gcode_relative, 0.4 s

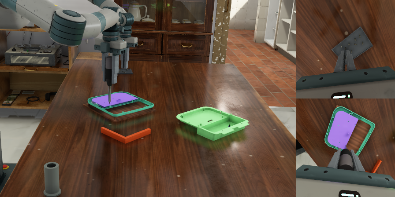R 500 -207 145, 0 0 -100, 81 -59 0, 35. L 555 409 35, 0 0 -100, -92 40 0, 7. Base. Camera 567 -1876 654, 5 94 -33, 100 -4 4

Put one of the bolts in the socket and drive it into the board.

T1 G91 G1 X0.5 Y1.0 Z-3.7 A0.0 B0.0 C0.0 S25.5
T2 G91 G1 X0.0 Y0.0 Z0.0 A0.0 B0.0 C0.0 S8.7
